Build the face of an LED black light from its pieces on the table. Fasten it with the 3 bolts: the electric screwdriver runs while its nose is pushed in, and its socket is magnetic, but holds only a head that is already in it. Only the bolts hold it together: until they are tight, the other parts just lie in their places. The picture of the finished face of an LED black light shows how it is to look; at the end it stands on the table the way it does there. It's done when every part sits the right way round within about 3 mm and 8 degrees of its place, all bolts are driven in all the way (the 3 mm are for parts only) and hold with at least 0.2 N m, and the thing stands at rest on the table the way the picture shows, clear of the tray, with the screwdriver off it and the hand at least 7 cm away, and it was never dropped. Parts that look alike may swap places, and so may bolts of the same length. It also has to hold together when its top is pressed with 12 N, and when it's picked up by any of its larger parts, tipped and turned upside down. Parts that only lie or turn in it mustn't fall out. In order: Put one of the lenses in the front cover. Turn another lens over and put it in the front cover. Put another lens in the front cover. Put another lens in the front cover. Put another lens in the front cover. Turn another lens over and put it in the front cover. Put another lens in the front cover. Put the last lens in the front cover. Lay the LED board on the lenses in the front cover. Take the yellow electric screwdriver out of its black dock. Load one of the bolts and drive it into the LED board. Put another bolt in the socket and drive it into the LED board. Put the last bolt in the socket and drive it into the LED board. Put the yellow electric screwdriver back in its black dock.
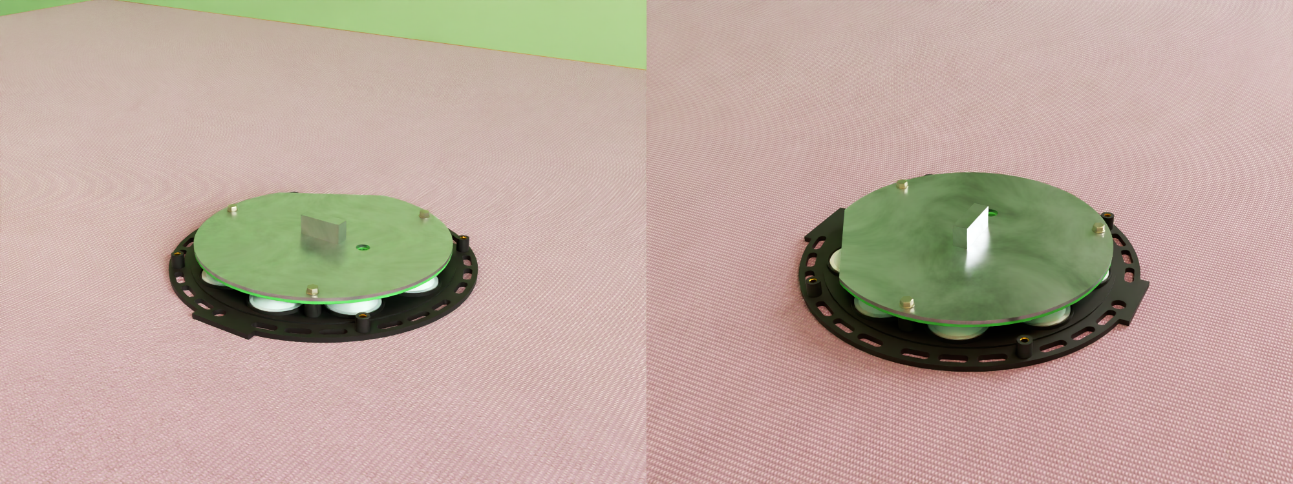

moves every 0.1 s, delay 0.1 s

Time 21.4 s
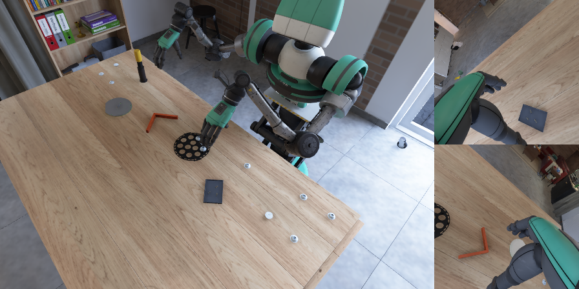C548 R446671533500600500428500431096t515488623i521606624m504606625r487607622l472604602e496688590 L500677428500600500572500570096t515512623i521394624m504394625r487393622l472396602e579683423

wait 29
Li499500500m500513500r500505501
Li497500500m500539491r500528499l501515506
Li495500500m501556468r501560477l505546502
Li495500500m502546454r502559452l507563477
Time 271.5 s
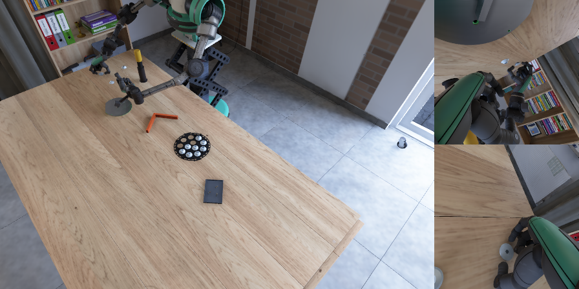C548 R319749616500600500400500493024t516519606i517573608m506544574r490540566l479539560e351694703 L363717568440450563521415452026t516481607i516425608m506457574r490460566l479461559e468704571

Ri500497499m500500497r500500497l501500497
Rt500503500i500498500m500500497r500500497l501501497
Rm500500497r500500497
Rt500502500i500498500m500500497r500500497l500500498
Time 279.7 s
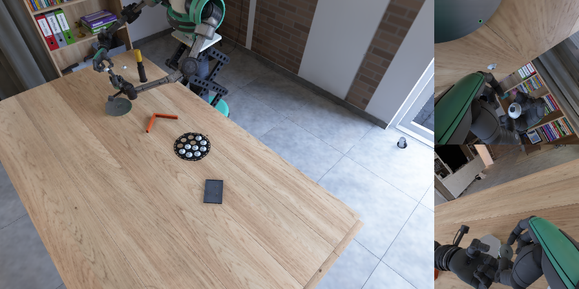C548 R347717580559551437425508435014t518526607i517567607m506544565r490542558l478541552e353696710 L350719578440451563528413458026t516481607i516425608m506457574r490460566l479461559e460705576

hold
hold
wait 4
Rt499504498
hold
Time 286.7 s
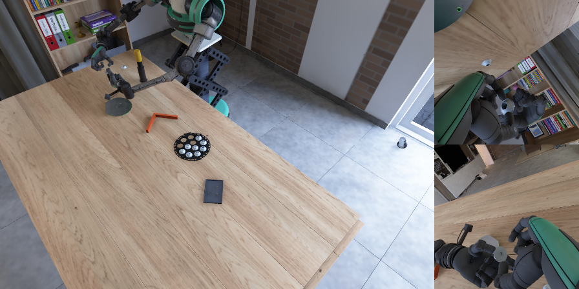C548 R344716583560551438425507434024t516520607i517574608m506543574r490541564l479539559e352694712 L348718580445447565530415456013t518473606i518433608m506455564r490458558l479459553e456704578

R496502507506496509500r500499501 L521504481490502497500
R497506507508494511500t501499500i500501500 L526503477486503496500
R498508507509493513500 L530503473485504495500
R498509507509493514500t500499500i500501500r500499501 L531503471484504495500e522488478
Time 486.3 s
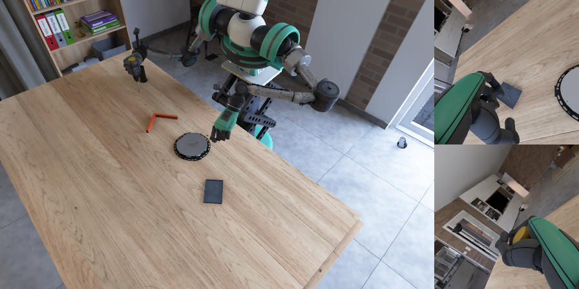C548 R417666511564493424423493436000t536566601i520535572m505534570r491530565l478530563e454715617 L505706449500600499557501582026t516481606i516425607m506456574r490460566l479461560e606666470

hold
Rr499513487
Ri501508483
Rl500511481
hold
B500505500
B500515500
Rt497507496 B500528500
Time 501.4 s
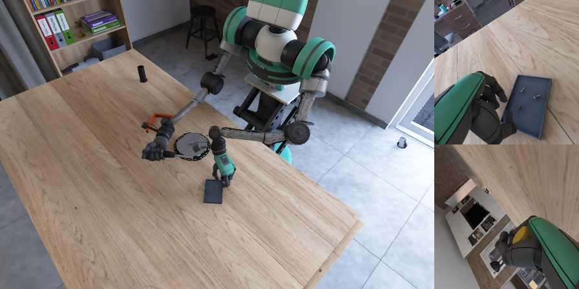C548 R432713429495437422480577439000t536566601i520535571m505534570r491531566l479530563e493709546 L505744418484598487436500577006t517468606i518438608m506456574r490460566l479461559e581698450

L497510498t501492497i501507497m500500497r500500497l501500497
L499508499m500500497r500500497
L500506500t499504503i499496503m500500502r500500502l500500502
Rm501510489 L500504500m500501503r500500502l500501502
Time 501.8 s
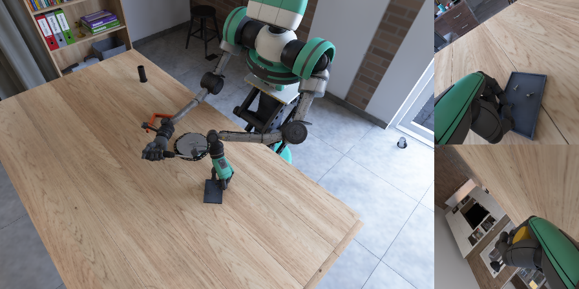C548 R432713429495437422480577439000t536565602i520535571m505534570r491531566l479530563e493709546 L503748417484598487436500577000t518460603i519445604m506457570r490460563l479460556e579699452

Ll500500502
Lm500500502r500500502l500500502
Lt500501500m500499501
Lr500500501
Rm500510489
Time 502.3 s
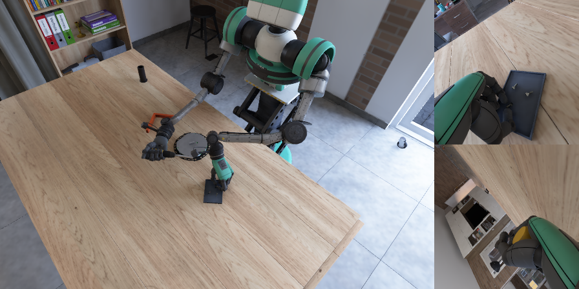C548 R432713429495437422480577439000t536565602i520535571m506534570r491531566l479530563e493709546 L503750417484598487436500577003t517466606i518440608m506457574r490460566l479461560e579699452

Rt498506496
hold
Rl499511483
L501501500t500497499i500503499m500500499r500500499l500500499
Rm499510489 L501503500t501495498i501505498m500500497r500500497l500500497
L500504501m500500497l501500497
L500504501500500500500m500500497r500500497
L500503501m500500497r500500497l501499498
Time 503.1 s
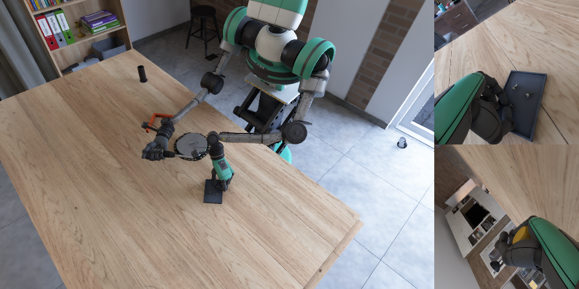C548 R433713429495437422480577439000t537565601i520535571m505534570r491531566l478530563e493709546 L504750416484598486436501577000t518462605i519443606m506457571r490460564l479461557e579699452

Rr498512486 Lm500500497r500500497l500500498
Lt500499500i500501501m500500497r500500497l500500498
Lt500498500m500500497r500500497l500500498
Li500501500m500500497l500499498
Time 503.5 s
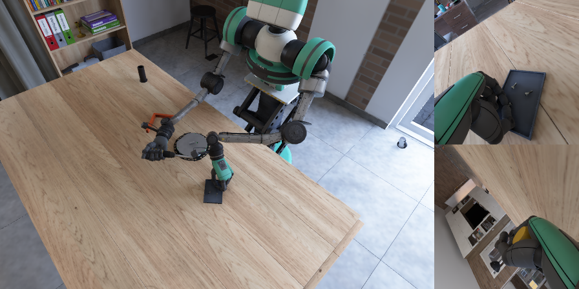C548 R432713429495437422480577439000t537565601i520535571m505534570r491531565l478530563e493709546 L503750417484598486436501577000t518461604i519446605m507456568r490460561l479461555e579700452

Lt500498500i500501500m500500497r500499498l500499498
L501502501t500497500i500502500m500499498r500499498l500499498
Rm500510489r499513487 L501503500m500499498
Rl500511482 L501503500r500499499l500499499
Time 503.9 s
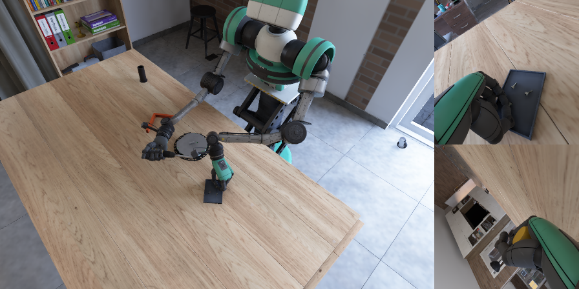C548 R432713429495437422480577439000t537565602i520535571m505534570r491530565l478530563e493709546 L503750417484598486436501577000t518460605i519446606m507456564r490459558l479459552e579700452

Lm500499499r500499499l500499499
Lt500497499
Lr499499499
Ri501508484
Rt497507497 Lr500499499
hold
Rm501510489
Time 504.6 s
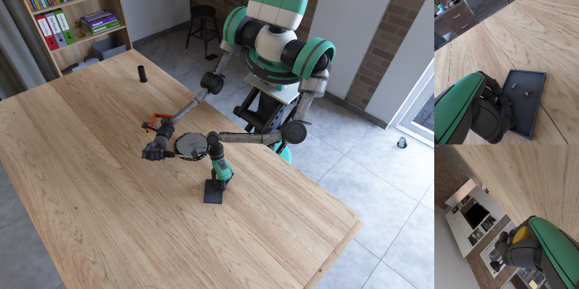C548 R432713430495437422480577439000t536565602i519535571m505534570r491531565l478530563e493709546 L503750417484598486436501577000t518460605i519447606m507455563r490457556l478458551e579700452

Le497528531
Rt497507495
Li501503499
Lt500497499
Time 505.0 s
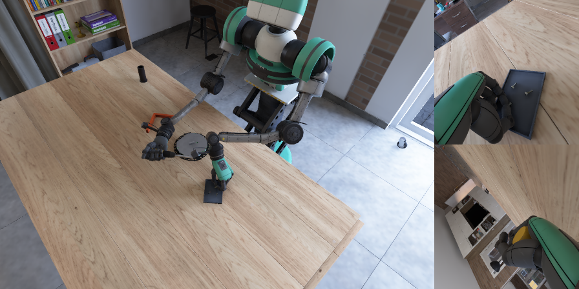C548 R432713430495437423480577439000t536565602i519535571m506534570r491531565l478530563e493709546 L503750417484598486436500577000t518460605i519447606m507455563r490457556l478458551e578706460

Rr499513487
Ri502508484
Rm500510490 Li500502499
hold
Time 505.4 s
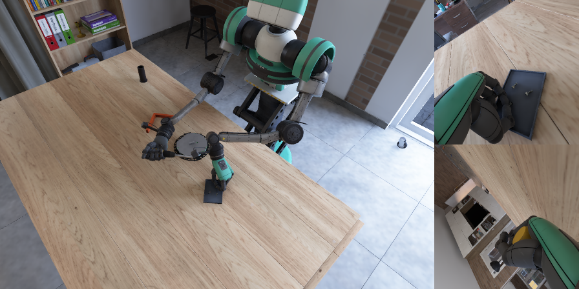C548 R432713430495437422480577439000t536565602i520535571m506534570r491531565l478530563e493709546 L503750417484598486436500577000t519460605i520447606m507455563r490457556l478458551e578706460

hold
hold
Rt498507496m499510489
hold
hold
hold
hold
hold
hold
Rm500510489
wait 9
Rl499510483
hold
hold
hold
Rm501510489
hold
hold
Rm500510489l500511483 L501502500t500496499i500504499
L501499500t500495498i500504498
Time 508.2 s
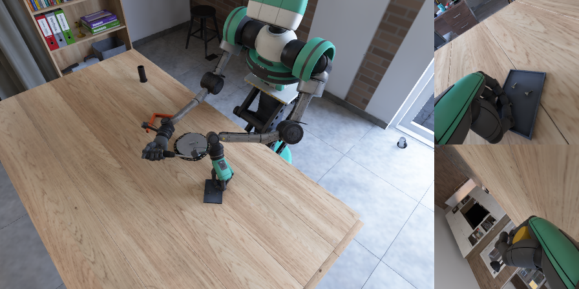C548 R432713430495437422480577439000t536565602i520535571m506534570r491531565l478530563e493709546 L503750417484598486436500577000t518460605i519447606m507455563r490457556l478458551e578706460

L501494500t500494498
L501486500i501505497
L500479502
L498477506499502501500
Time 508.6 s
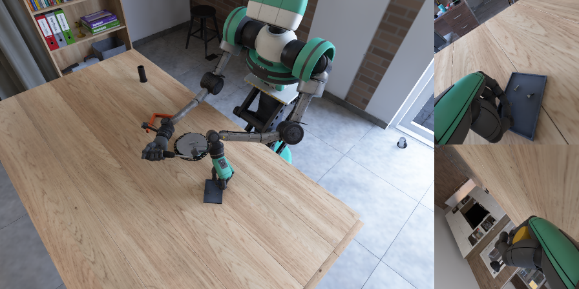C548 R432713429495437422480577439000t537565602i520535571m506534570r491531565l478530563e493709546 L504745417484598486436500577000t518459606i519446607m507455563r490457556l478458551e578706459

Rl500511483 L494478510497506501500
L493484512495511501500
L492490514494514502500
Rr498513488 L490494516493516502500
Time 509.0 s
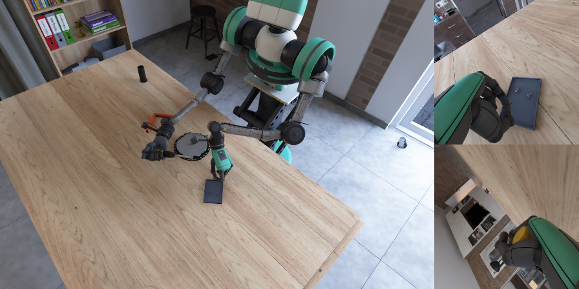C548 R432713429495437422480577439000t537565602i520535571m506534570r491531565l478530563e493709546 L501738421481597483445504584000t518459606i519446607m507455563r490457556l478458551e580706458

L489494517493516502500
Rm499510489 L487493519494516503500e508500496
L486492519493516503500
L487493516493516503500
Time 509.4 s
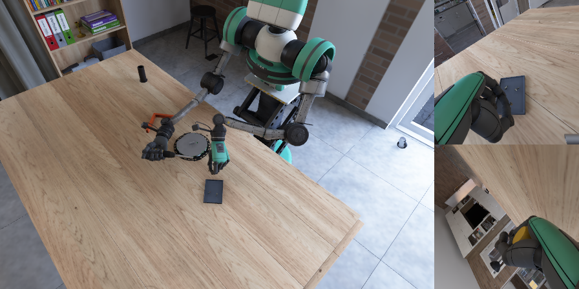C548 R432713429495437422480577439000t536565602i520535571m505534570r491531566l478530563e493709546 L494735429472593478469513594000t518459606i519446607m507455563r490457556l478458551e584706457

L488495513493516503500
Rr499512487 L489495512493516503500
L488496513494515502500
Rm500510489 L489496511494514502500
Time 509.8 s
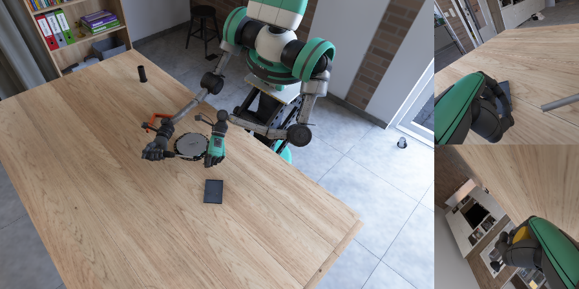C548 R432713429495437422480577439000t536565602i520535571m505534570r491531566l478530563e493709546 L489733434464590476489521597000t518459606i519446607m507455563r490457556l478458551e587706456

L490496510495512502500
L493498508497508502500
L496498504498505502500e502497496
L498499502
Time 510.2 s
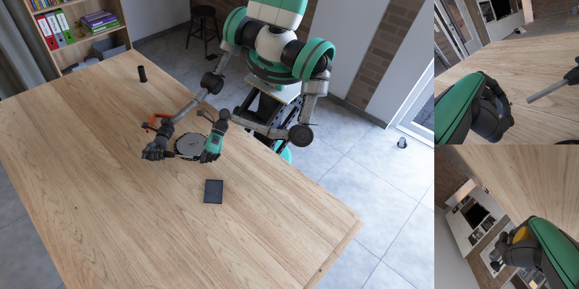C548 R432713429495437422480577439000t536565602i520535571m505534570r491531566l478530563e493709546 L485732438458588476504527596000t518459606i519446607m507455563r490457556l478458551e589706454

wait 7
Rm501510489
hold
hold
hold
Rm500510489
hold
Rr499512486
hold
hold
hold
hold
hold
Rt497506496m499510489
hold
hold
hold
hold
Rr499513487
hold
Rm500510489
hold
hold
hold
Li501506496
Rl499510482
L500499500501500500500
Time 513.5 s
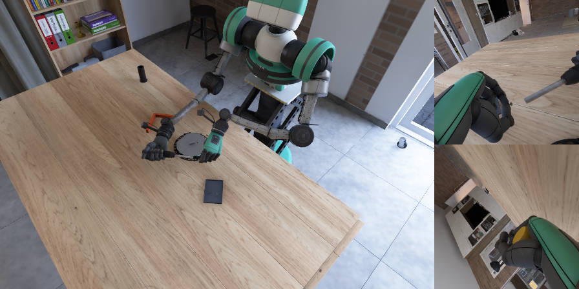C548 R432713429495437422480577439000t536565602i520535571m505534570r491531565l478530563e493709546 L485732438458588477504528596000t518459606i519446607m507455563r490457556l478458551e589705454

L500499501504501501500
L499499501508501502500
L499500501512500502500
Rl500511483 L498500501514500503500
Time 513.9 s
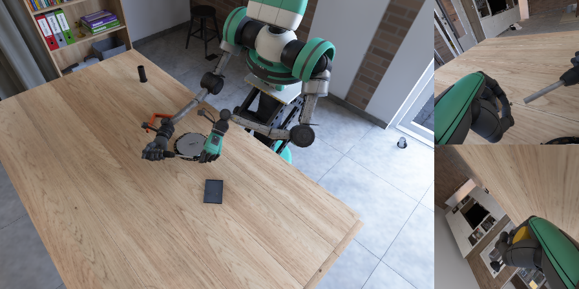C548 R432713429495437422480577439000t536565602i520535571m505534570r491531565l478530562e493709546 L484732438456589484504519598000t518459606i519446607m507455563r490457556l478458551e590705454

L497499501515501504500
Rm501510489 L498499500516501504500
L498500501517501503500
L497500501517501503500
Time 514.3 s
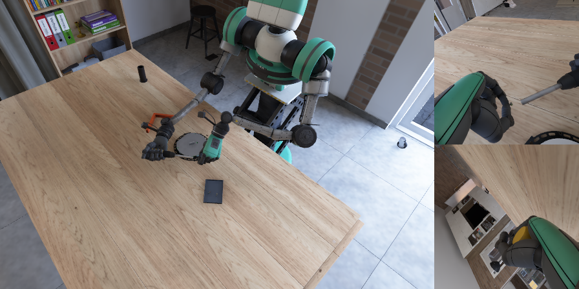C548 R432713429495437422480577439000t536565602i520535571m506534570r491531565l478530562e493709546 L482732439451587509505493600000t518459606i519446607m507455563r490457556l478458551e592706454

L497500501516501504500e502498498
L497500501516500504500
Rm500510489 L498499500516500503500
L498500501515501503500
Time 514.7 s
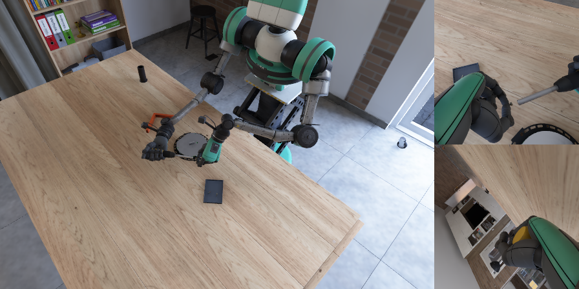C548 R432713429495437422480577439000t536565602i520535571m506534570r491531565l478530562e493709546 L481732441446580527506472596000t518459606i519446607m507455563r490457556l478458551e592706454

L498500501514501503500
L499501501511500503500
L499500501507500502500
Rm499510489l500511483
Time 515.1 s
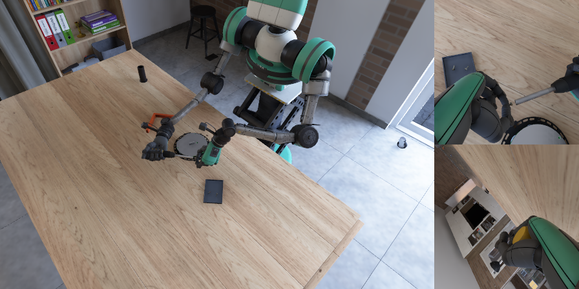C548 R432713429495437422480577439000t536565602i520535571m506534570r491531565l478530562e493709546 L480732441443571542509455589000t518459606i519446607m507455563r490457556l478458551e593707455

L500499501501501500500
hold
hold
Rt498506497
hold
hold
hold
hold
Rm500510489
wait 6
Rt497507496
hold
Rr498513487
Rm501510489
L499500500500499500500
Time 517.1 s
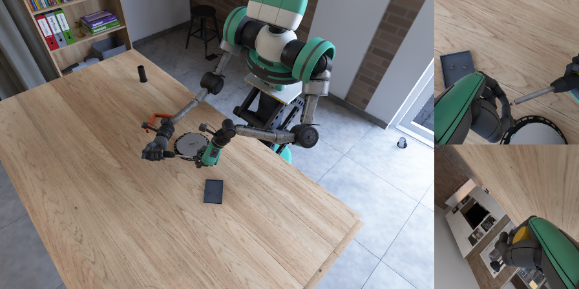C548 R432713429495437422480577439000t536565602i520535571m505534570r491531565l478530562e493709546 L480732442444570543509454588000t518459606i519446607m507455563r490457556l478458551e592707455

L498500500501499500500
L497499500
L498499500
L499500501
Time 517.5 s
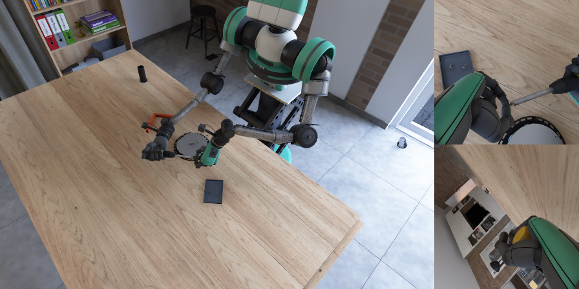C548 R432713429495437422480577439000t536565602i520535571m506534570r491531565l478530562e493709546 L479732441443570543509453588000t518459606i519446607m507455563r490457556l478458551e591707455

Rt498507495m500510489 L499500501
hold
L499500501
L499501501
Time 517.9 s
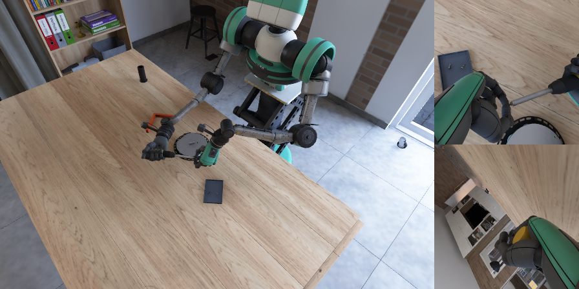C548 R432713429495437422479577439000t537565601i520535571m506534570r491531565l478530562e493709546 L478732442443570543509453588000t518459605i519446607m507455563r490457556l478458551e591707455

hold
Rm499510489 L500500500500502496500
Rr499513487 L500499500499505491500
L500498500498506489500
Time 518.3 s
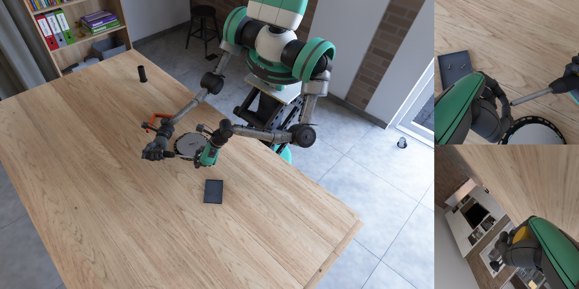C548 R432713429496437422479576439000t537565601i520535571m505534570r491531565l478530562e493709546 L478732442449574545509453588000t518459605i519446607m507455563r490457556l478458551e588705454

L500497500499506488500
L499497499499507487500
L499497499498507488500
Rt497506497 L499497500495504492500
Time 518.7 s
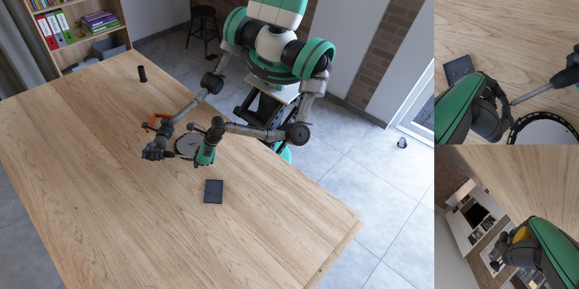C548 R432713429496437422479576439000t537565601i520535571m505534570r491531565l478530562e493709546 L479732441466581547509453588000t518459605i519446607m507455563r490457556l478458551e582701452

L500498501491501497500
L500499502488499500500
L500499502486498501500
Rm500510490 L500499501486498501500
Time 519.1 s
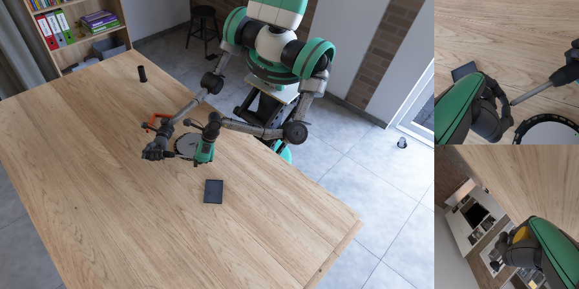C548 R432713429496437422479577439000t536565602i520535571m505534570r491531565l478530562e493709546 L479732441470589536508465593000t518459605i519446607m507455563r490457556l478458551e579699452

L500499501487499500500
L500499501487499500500
L500499502487498501500e500498499
L500500502487498501500
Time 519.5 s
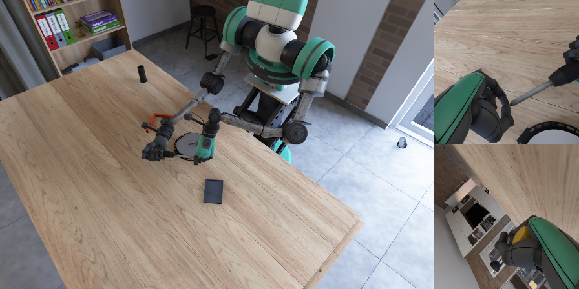C548 R432713429496437422479577439000t536565602i520535571m505534570r491531565l478530562e493709546 L479732441469594514505487599000t518459605i519446607m507455563r490457556l478458551e579699452

L500499501487499501500
L500500501487499500500
Rm501510489 L500500501487498500500
L500500501487498501500
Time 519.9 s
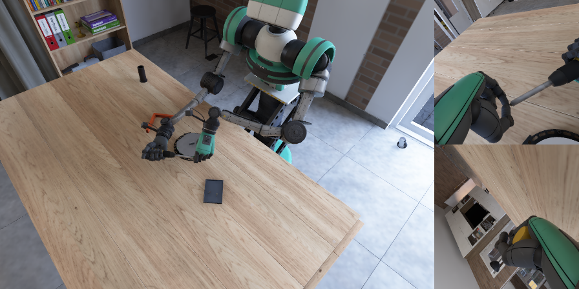C548 R432713429496437422479577439000t536565602i520535571m505534570r491531565l478530562e493709546 L479732440469595497503504600000t518459605i519446607m507455563r490457556l478458551e579699452

L500499501487499501500
Rm500510489 L500500502487499500500
L500500502487498501500
L500501501487498501500
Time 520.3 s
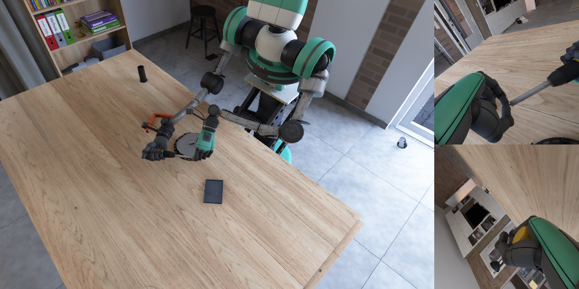C548 R432713429495437422480577439000t536565602i520535571m506534570r491531565l478530562e493709546 L479731440468592475501526597000t518459606i519446607m507455563r490457556l478458551e577700454

L500500501487499500500
Rt497507496 L500500501487499500500
L500500501487498501500
L500500501490499501500
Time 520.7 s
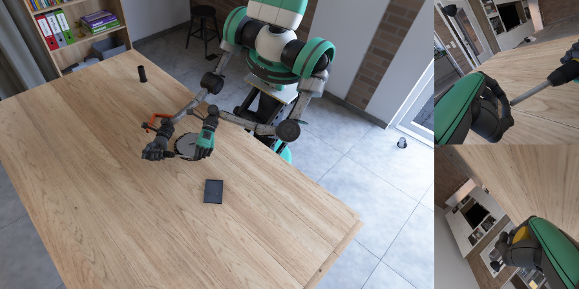C548 R432713429495437422479577439000t536565602i520535571m506534570r491531565l478530562e493709546 L479732440468586460499542591000t518459606i519446607m507455563r490457556l478458551e575700455

hold
hold
hold
Rm499510489
hold
hold
hold
Rm500510489
hold
hold
Rt498507496
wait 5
Rt497507495
hold
L501500500t501497498i501505497
Rl500511484 Lt501498499i501504498
L502500500i501503498
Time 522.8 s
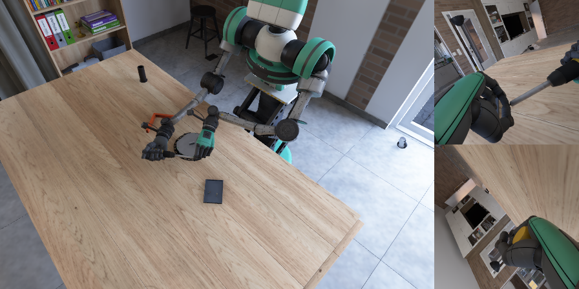C548 R432713429495437422479577439000t536566601i520535571m505534570r491531565l478530562e493709546 L479732439468583454499548588000t518459606i519447607m507455563r490457556l478458551e575701456

L503500500m500500501r499500501l500500501
L504500500t500499500i500502499m500501502e502498496
Rm501510489 L505500500r500500502l500501502
L506500500m500501502
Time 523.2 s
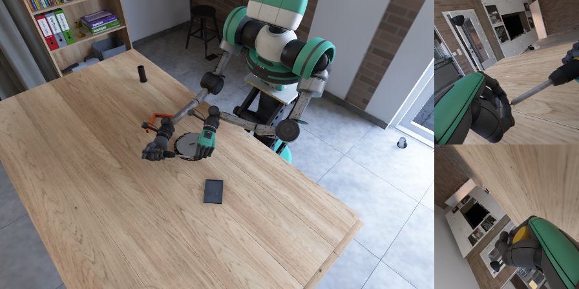C548 R433713429495437422479577439000t536566601i520535571m505534570r491531565l478530562e494709546 L480732439468583454499548588000t519459606i519447607m507455564r490457557l478458552e575700455

Rt498506497 L505500500m500500502r500501502
Rm500510489 L504500500t499499499i500501500m500500502l501501501
hold
L500499500m500500501r500500501l501500501
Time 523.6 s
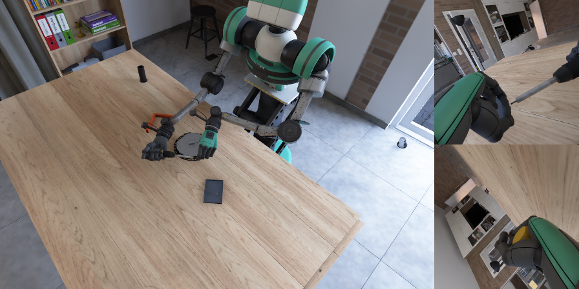C548 R432713429495437422480577439000t537565602i520535571m506534570r491531565l479530563e493709546 L482732439468583454499548588000t518459606i519448607m507456566r490459559l479460553e577700454

Lm500500501r500500501
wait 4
Lm500500501
Rl499510484
Rt497507496 Ll500500501
Rm499510489
Rr499513488
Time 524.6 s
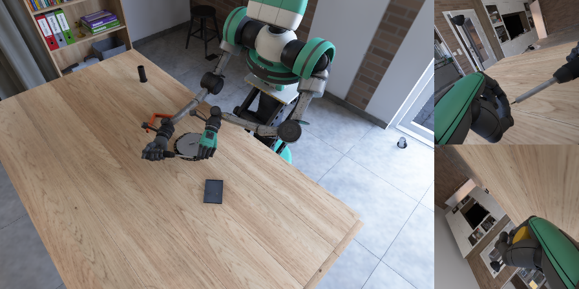C548 R432713429495437422480577439000t537565602i520535571m506534570r491531565l478530562e493709546 L481732439468583454499548588000t518459606i519448607m507456568r490458560l479459554e577700454

hold
hold
Rm500510489
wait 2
Rl500511484 Lr500500501
Rr499512487
